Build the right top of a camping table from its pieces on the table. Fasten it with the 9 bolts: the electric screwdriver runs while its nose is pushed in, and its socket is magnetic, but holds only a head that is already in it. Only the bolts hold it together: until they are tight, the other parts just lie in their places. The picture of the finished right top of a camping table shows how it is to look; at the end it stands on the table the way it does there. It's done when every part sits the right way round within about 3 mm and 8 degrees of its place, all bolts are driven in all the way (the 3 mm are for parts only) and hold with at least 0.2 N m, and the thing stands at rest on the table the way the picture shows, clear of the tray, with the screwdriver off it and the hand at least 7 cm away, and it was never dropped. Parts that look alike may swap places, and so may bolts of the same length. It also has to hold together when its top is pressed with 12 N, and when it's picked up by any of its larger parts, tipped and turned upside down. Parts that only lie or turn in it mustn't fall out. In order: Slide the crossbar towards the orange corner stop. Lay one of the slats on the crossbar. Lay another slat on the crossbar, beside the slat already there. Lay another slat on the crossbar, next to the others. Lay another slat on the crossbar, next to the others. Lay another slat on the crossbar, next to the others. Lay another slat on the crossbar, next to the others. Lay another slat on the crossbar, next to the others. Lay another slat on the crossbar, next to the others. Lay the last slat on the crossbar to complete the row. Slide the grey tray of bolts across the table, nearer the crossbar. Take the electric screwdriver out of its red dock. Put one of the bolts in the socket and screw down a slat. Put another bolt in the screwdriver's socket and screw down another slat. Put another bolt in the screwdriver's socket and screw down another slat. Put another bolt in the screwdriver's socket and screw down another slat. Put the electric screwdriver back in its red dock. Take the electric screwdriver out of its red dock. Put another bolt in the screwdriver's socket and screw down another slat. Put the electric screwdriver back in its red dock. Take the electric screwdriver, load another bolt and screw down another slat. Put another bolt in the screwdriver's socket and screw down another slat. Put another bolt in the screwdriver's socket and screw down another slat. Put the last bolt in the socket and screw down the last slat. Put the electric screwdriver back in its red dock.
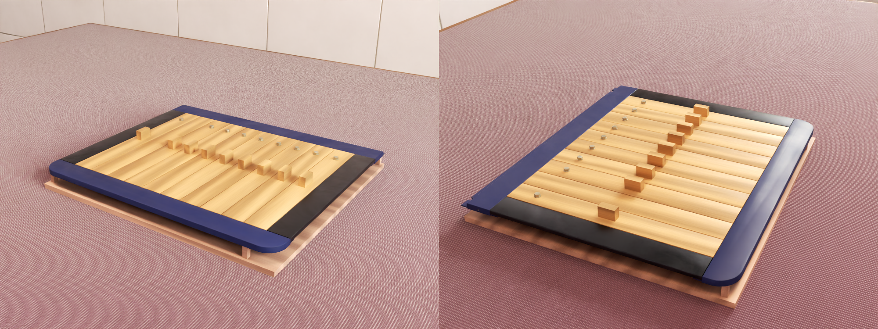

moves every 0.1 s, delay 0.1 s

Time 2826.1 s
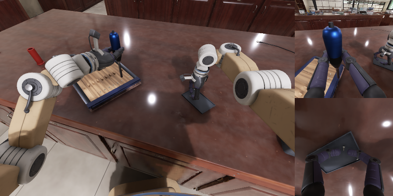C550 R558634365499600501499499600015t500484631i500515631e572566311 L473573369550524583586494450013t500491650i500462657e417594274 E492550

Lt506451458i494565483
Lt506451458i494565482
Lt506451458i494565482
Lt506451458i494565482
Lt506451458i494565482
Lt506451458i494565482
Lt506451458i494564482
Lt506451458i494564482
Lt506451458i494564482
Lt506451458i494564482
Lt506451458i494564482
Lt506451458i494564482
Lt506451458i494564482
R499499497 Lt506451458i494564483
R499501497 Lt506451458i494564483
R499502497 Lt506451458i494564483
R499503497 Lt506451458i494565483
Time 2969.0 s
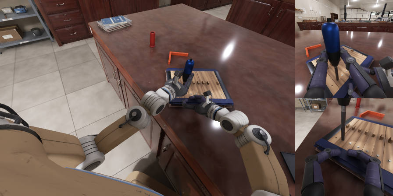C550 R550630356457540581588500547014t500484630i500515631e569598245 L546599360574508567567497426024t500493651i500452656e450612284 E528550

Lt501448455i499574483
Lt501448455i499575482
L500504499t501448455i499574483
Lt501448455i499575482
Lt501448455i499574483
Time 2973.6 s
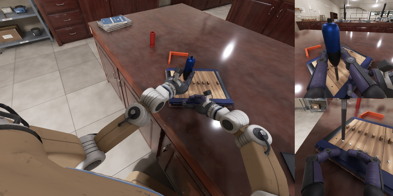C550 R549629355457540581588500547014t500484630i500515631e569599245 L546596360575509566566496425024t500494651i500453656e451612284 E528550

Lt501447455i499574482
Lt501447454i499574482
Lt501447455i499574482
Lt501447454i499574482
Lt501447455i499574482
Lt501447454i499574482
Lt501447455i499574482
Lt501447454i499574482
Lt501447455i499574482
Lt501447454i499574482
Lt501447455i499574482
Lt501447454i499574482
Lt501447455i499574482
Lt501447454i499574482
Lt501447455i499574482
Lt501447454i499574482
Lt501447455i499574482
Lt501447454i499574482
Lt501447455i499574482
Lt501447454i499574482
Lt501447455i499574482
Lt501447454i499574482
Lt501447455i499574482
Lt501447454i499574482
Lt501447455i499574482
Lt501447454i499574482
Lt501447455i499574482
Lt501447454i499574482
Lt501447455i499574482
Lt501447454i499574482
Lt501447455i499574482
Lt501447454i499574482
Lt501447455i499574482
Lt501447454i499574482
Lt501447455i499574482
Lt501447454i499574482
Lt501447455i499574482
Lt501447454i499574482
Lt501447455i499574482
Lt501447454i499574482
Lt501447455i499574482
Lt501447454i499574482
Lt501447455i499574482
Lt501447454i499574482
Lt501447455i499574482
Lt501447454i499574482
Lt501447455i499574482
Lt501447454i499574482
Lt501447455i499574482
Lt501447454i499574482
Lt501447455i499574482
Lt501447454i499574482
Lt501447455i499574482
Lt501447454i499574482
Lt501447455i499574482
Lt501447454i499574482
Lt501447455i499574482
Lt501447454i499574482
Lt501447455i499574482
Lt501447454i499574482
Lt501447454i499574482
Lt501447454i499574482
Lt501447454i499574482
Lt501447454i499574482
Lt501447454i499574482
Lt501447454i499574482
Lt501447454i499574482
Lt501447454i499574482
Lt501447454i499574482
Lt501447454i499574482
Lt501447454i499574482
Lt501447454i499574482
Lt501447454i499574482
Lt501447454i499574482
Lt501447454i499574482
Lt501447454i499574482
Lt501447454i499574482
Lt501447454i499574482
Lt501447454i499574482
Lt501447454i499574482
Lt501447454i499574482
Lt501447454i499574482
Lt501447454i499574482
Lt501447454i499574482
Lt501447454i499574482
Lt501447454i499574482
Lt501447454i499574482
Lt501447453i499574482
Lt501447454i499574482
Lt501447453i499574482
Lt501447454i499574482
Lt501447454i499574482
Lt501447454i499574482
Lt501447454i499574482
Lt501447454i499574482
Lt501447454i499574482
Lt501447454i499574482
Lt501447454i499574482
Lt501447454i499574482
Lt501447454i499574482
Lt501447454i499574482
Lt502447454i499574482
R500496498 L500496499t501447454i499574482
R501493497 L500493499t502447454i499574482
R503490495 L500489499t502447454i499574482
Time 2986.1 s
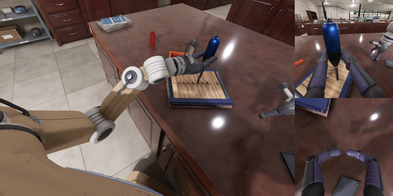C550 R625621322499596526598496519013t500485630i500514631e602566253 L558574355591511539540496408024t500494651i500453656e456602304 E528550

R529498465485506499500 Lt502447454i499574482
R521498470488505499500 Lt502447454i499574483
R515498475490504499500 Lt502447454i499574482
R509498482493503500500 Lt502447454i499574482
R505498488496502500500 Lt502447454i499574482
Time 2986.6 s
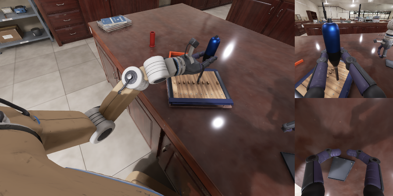C550 R638621307500600504599499510013t500485630i500514631e608556252 L558574355591511539540497408024t500494651i500453656e456602304 E528550

R500497494498501500500 Lt502447454i499574482
R498498496 Lt502447454i498574483
R497498498 Lt502447454i498574482
R498498498500500499500 Lt502447454i498574482
Lt502447454i499574482
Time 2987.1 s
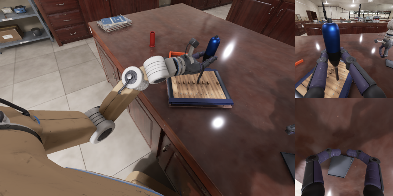C550 R639621306500600502600500509013t500485630i500514631e609555251 L558574355591511539540497408024t500494651i500453656e456602304 E528550

R497498498 Lt502447454i499574482
Lt502447454i498574483
Lt502447454i498574482
Lt502447454i498574482
Lt502447454i498574482 B499499501
Lt502447454i498574482 B495492504
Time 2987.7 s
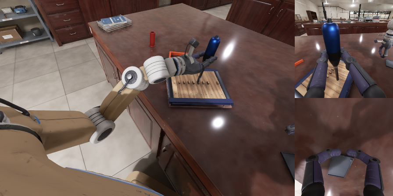C550 R639621306501600502600499509013t500485630i500514631e609555251 L558574355591511539540496408024t500494651i500453656e456602303 E528550

Lt502447454i498574483 B488481509
L501497496501500500500t502447455i498574482 B481469514
Lt502447454i498574482 B475460518
Lt502447455i498574482 B472455520
Lt502447454i498574482 B471454521
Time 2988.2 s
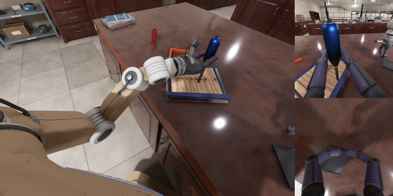C550 R639621305501600502600499509013t500485630i500514631e609555251 L558574355591511539540497408024t500494651i500453656e456602303 E528550

Lt502447454i498574483 B473457520
Lt502447454i498574482 B476461518
Lt502447454i498574482 B481470514
Lt502447454i498574482 B488482508
Lt502447454i498574482
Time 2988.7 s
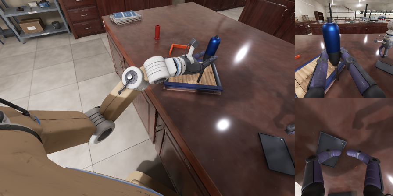C550 R639621306500600502600499509013t500485630i500514631e608555253 L558574356591511539540497408024t500494651i500453656e455602306 E528550

Lt502447454i498574483
Lt502447454i498574482
Lt502447454i498574482
Lt502447454i498574482
Lt502447454i498574482
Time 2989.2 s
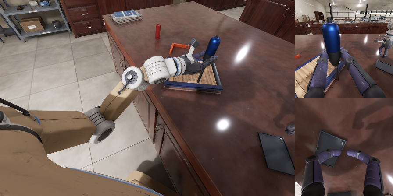C550 R639621306501600502600499509013t500485630i500514631e609555251 L558574355591511539540497408024t500494651i500453656e456602303 E528550

Lt502447454i498574483
Lt502447454i498574482
Lt502447454i498574482
L498498499t502447454i498574482
Lt502447454i498574482
Lt502447454i498574483
Lt502447454i498574482 E492500
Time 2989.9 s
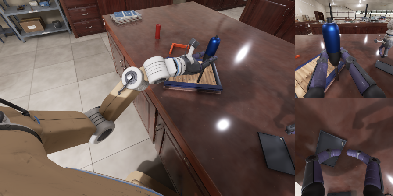C550 R639621306501600502600499509013t500485630i500514631e609555252 L558574355591511539540497408024t500494651i500453656e456602303 E528550

Lt502447454i498574482 E470500
Lt502447454i498574482 E438500
Lt502447454i498574482 E404500
Lt502447454i498574483 E377500
Lt502447454i498574482 E362500
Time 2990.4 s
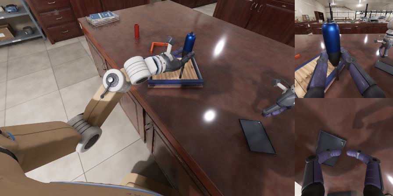C550 R615621340500600502594499535013t500485630i500514631e600555280 L524574366578511562562497422024t500494651i500453656e439602290 E513550

Lt502447454i498574482 E361500
Lt502447454i498574482 E376500
L500498499t502447454i498574482 E405500
Lt502447454i498574483 E442500
Lt502447454i498574482
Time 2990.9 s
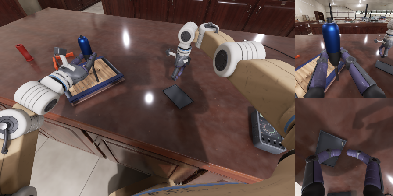C550 R533621388499600501557499582013t500485630i500514631e555555330 L443574357529511595596497472024t500494651i500453656e417602246 E478550

Lt502447453i498574482
Lt502447454i498574482
Lt502447453i498574482
Lt502447454i498574483
Lt502447454i498574482
Lt502447454i498574482
Lt502447454i498574482
Lt502447454i498574482
R500500496 Lt502447454i498574482
R500503496 Lt502447454i498574483
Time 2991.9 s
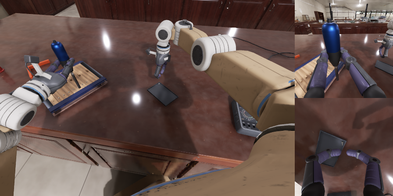C550 R518621390499600501548499587013t500485630i500514631e545555335 L431574351519511598598497481024t500494651i500453656e416602238 E472550

R500507496 Lt502447454i498574482
R500510496 Lt502447454i498574482
R500514495 Lt502447454i498574482
R500515495 Lt502447454i498574482
R500514496 Lt502447454i498574482
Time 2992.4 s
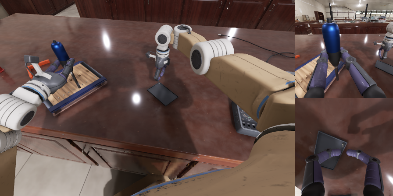C550 R517627390499600501548499588013t500485630i500514631e545559334 L431574351519511598598497481024t500494651i500453656e416602238 E472550

R501511497 Lt502447454i498574483
R500507497 Lt502447454i498574482
R500503497 Lt502447454i498574482
Lt502447454i498574482
Lt502447454i498574482
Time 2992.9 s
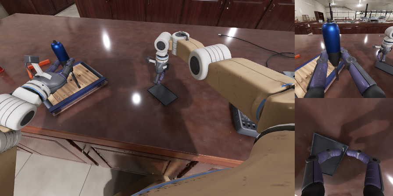C550 R517633390499600501548499587013t500485630i500514631e545562333 L431574351519511598598497481024t500494651i500453656e416602238 E472550

Lt502447454i498574482
Lt502447454i498574483
Lt502447454i498574482
Lt502447454i498574482
Lt502447454i498574482
Lt502447454i498574482
Lt502447454i498574482
Lt502447455i498574483
Lt502447454i498574482
Lt502447454i498574482
Lt502447454i498574482
Lt502447454i498574482
Lt502447454i498574482
Lt502447454i498573483
Lt502447454i498574482
Lt502447454i498574482
Lt502447454i498574482
Lt502447454i498573483
Lt502447454i498574482
Lt502447454i498574482
Lt502447454i498574482
Lt502447454i498573483
Lt502447454i498574482
R501498496500500499500 Lt502447454i498574482
R501500496 Lt502447454i498574482
R500502496500499500500 Lt502447454i498573483
R500505496500498500500 Lt502447454i498574482
R500505496500498500500 Lt502447454i498574482
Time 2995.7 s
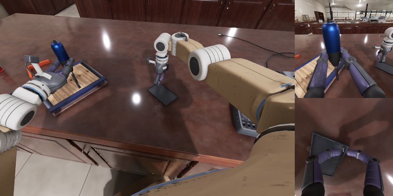C550 R517634389500600501548499588013t500485630i500514631e544562333 L431574351519511598598497481024t500494651i500453656e416602238 E472550

R501503496 Lt502447454i498574482
R501501497 Lt502447454i498573483
Lt502447453i498574482
R500498497 Lt502447454i498574482
Rt500501500i500499500 Lt502447453i498574482
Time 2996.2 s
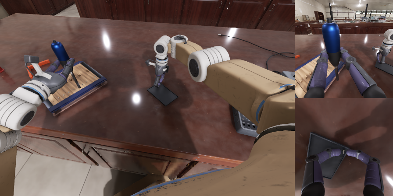C550 R517636389500600501546499589012t500485630i500514630e544563333 L431574351519511598598497481024t500494651i500453656e416602238 E472550

Rt500505500i500495500 Lt502447454i498573483
Lt502447454i498574482
Rt500504500i500495500 Lt502447454i498574482
Rt500504500i500495500 Lt502447454i498574482
Ri500495500 Lt502447454i498573483
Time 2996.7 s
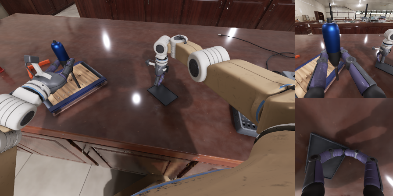C550 R517636389500600501546499589002t500490630i500509630e544563333 L431574351519511598598497481024t500494651i500453656e416602238 E472550

Rt500499499i500499499 Lt502447454i498574482
Rt500501498i500497498 Lt502447454i498574482
Ri500498498 Lt502447454i498574482
Rt500503499i500497499 Lt502447454i498573483
Lt502447454i498574482
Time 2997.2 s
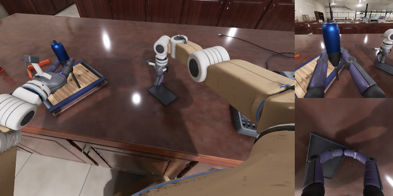C550 R517636389500600501546499589001t500490630i500508630e544563333 L431574351519511598598497481024t500494651i500453656e416602238 E472550

Lt502447454i498574482
Lt502447454i498574482
Lt502447454i498573483
Lt502447454i498574482
R500498495 Lt502447454i498574482
R498498493 Lt502447454i498574482
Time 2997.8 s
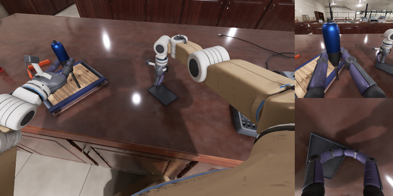C550 R517636389500600501546499589001t500490630i500508630e544563333 L431574351519511598598497481024t500494651i500453656e416602238 E472550

R497498490 Lt502447454i498573483
R496498488500499500500 Lt502447454i498574482
R496498488 Lt502447454i498574482
R495498488 Lt502447454i498574482
R495498487 Lt502447454i498573483
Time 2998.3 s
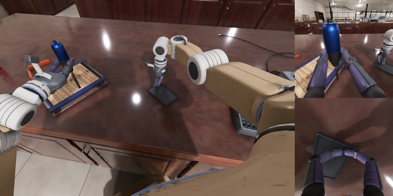C550 R515636386500600501546499589001t500490630i500508631e544565332 L431574351519511598598497481024t500494651i500453656e416602238 E472550

R495498487 Lt502447454i498574482
R496498488 Lt502447454i498574482
R496498489 Lt502447454i498574482
R497498490500500500500 Lt502447454i498573483
R498498492 Lt502447454i498574482
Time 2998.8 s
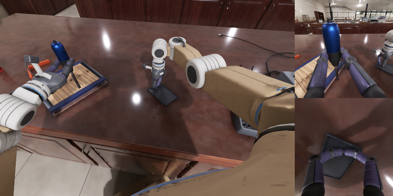C550 R513636381500600501546499589001t500490630i500508631e543568331 L431574351519511598598497481024t500494651i500453656e416602238 E472550

Rt500501499i500499499 Lt502447454i498574482
Rt500499500i500501500 Lt502447454i498574482
Rt500497500i500503500 Lt502447454i498573483
Rt500495500i500505500 Lt502447454i498574482
Rt500495500i500506500 Lt502447454i498574482
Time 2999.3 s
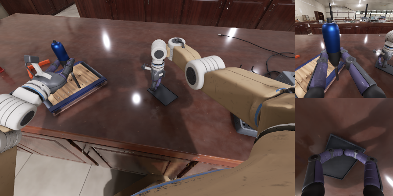C550 R512636380500600501546499589003t500489630i500509631e543569330 L431574351519511598598497481024t500494651i500453656e416602238 E472550

Lt502447454i498574482
Lt502447455i498573483
Lt502447454i498574482
Lt502447455i498574482
Lt502447454i498574482
R501496497 Lt502447454i498573482
R501494497 Lt502447454i498574482
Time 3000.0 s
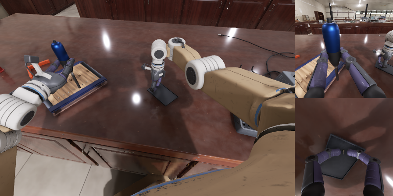C550 R512636380500600501546499589014t500484630i500515631e543569330 L431574351519511598598497481024t500494651i500453656e416602238 E472550

R502492496 Lt502447454i498574482
R503492495 Lt502447454i498573482
R503494496 Lt502447454i498573482
Lt502447454i498573482
Lt502447454i498573482
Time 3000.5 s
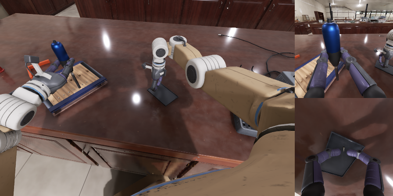C550 R513634379500600502546499589014t500484630i500515631e543568331 L431574351519511598598497481024t500494651i500453656e416602238 E472550

Lt502447454i498573482
Lt502447454i498573482
Lt502447454i498573482
Lt502447454i498573482
Lt502447454i498573482
Lt502447454i498573482
Lt502447454i498573482
Lt502447454i498573482
Lt502447454i498573482
Lt502447454i498573482
Lt502447454i498573482
Lt502447454i498573482
Lt502447454i498573482
Lt502447454i498573482
Lt502447454i498573482
Lt502447454i498573482
Lt502447454i498573482
Lt502447454i498573482
Lt502447454i498573482
Lt502447454i498573482
Lt502447454i498573482
Lt502447454i498573482
Lt502447454i498573482
Lt502447454i498573482
Lt502447454i498573482
R500499497 Lt502447454i498573482
R500501497 Lt502447454i498573482
R500502497 Lt502447454i498573482
R501502497500501501500 Lt502447454i498573482
R501502497 Lt502447454i498573482
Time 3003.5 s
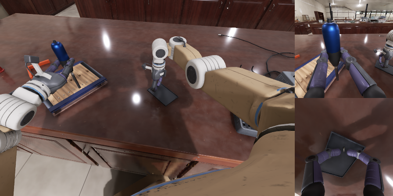C550 R513635379500600501546499589014t500484630i500515631e543569331 L431574351519511598598497481024t500494651i500453656e416602238 E472550

R501501497 Lt502447454i498573482
R500500498 Lt502447454i498573482
R500500498 Lt502447454i498573482
Lt502447454i498573482
R501499497 Lt502447454i498573482
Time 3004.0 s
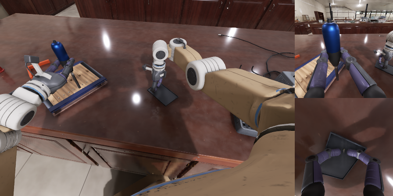C550 R513637379499600501546500589014t500484630i500515631e544570330 L431574351519511598598497481024t500494651i500453656e416602238 E472550

R501500497 Lt502447454i498573482
Lt502447454i498573482
R500500497 Lt502447454i498573482
Lt502447454i498573482
R501498498 Lt502447454i498573482
Lt502447454i498573482
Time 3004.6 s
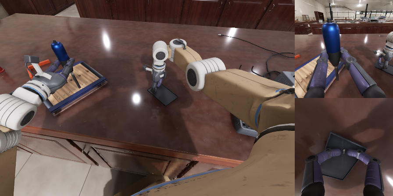C550 R513637379499600501546499589014t500485630i500515630e544570330 L431574351519511598598497481024t500494651i500453656e416602238 E472550

Lt502447454i498573482
R500498497 Lt502447454i498573482
Lt502447454i498573482
Lt502447454i498573482
Lt502447454i498573482
Lt502447454i498573482
Lt502447454i498573482
Lt502447454i498573482
R500499497 Lt502447454i498573482
R500501497 Lt502447454i498573482
R500503497t500501500i500499500 Lt502447454i498573482
R501505497t500504499i500494498 Lt502447454i498573482
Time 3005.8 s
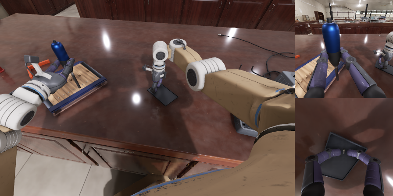C550 R513637379499600501546499589013t500485629i500515630e544571330 L431574351519511598598497481024t500494651i500453656e416602238 E472550

R501505497t500507497i500489495 Lt502447454i498573482
Rt500509496i500487493 Lt502447454i498573482
R501504498t500506498i500491496 Lt502447454i498573482
R501504498t500503501i500496499 Lt502447454i498573482
R502504497t500501502i500498501 Lt502447454i498573482
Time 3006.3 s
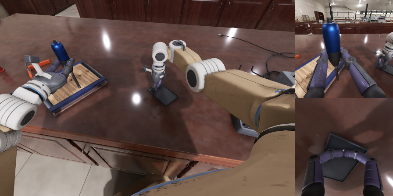C550 R513639380499600501546499589000t500492625i500507625e544571330 L431574351519511598598497481024t500494651i500453656e416602238 E472550

R502505497t500499503i500500502 Lt502447454i498573482
Rt500500502i500499501 Lt502447454i498573482
R502506497t500502501i500497500 Lt502447453i498573482
Rt500503501i500494499 Lt502447454i498573482
Rt500505500i500492497 Lt502447454i498573482
Lt502447454i498573482
Lt502447454i498573482
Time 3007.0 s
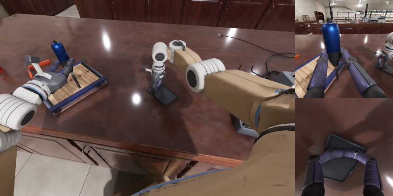C550 R513639380499600502546499589000t500492625i500507625e544571330 L431574352519511598598497481024t500494651i500453656e416602239 E472550

Lt502447454i498573482
Lt502447454i498573482
Lt502447454i498573482
Lt502447454i498573482
Lt502447454i498573482
Lt502447454i498573482
Lt502447454i498573482
Re499512494 Lt502447454i498573482
R502505497t500509497i500486493 Lt502447454i498573482
R502504497t500511495i500483490 Lt502447454i498573482
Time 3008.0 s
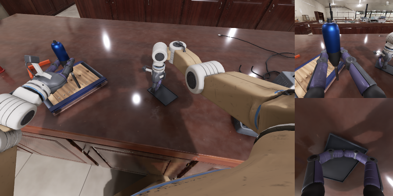C550 R513639380499600502546499589000t500492625i500507625e544573330 L431574352519511598598497481024t500494651i500453656e416602239 E472550

R502503497t500512495i500482489 Lt502447454i498573482
R502502497 Lt502447454i498573482
R502501497 Lt502447454i498573482
R502500497t500512494 Lt502447454i498573482
R501500497i500481487 Lt502447455i498573482
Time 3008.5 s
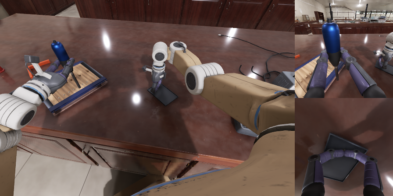C550 R513638380499600502546499589000t500492626i500507627e544574329 L431574351519511598598497481024t500494651i500453656e416602239 E472550

R501500497 Lt502447454i498573482
Lt502447455i498573482
R501500497 Lt502447454i498573482
Lt502447455i498573482
Lt502447454i498573482
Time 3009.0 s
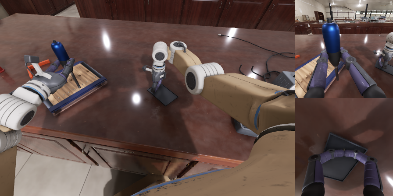C550 R513638380499600501546499589000t500493626i500507627e544573329 L431574351519511598598497481024t500494651i500453656e416602238 E472550

R501499497 Lt502447454i498573482
Lt502447454i498573482
Lt502447454i498573482
Rt500509495i500483489 Lt502447454i498573482
Rt500507496i500486491 Lt502447454i498573482
Rt500505498i500490494 Lt502447454i498573482
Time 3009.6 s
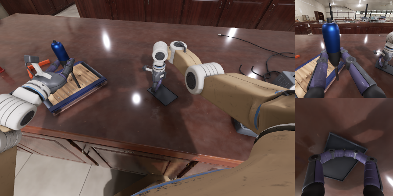C550 R513638380499600501546499589000t500493626i500507627e544573329 L431574351519511598598497481024t500494651i500453656e416602238 E472550

Rt500503499i500493496 Lt502447454i498573482
R500499497t500500501i500497499 Lt502447454i498573482
Rt500498502i500500501 Lt502447454i498573482
Lt502447454i498573482
R501498497t500502500i500497499 Lt502447454i498573482
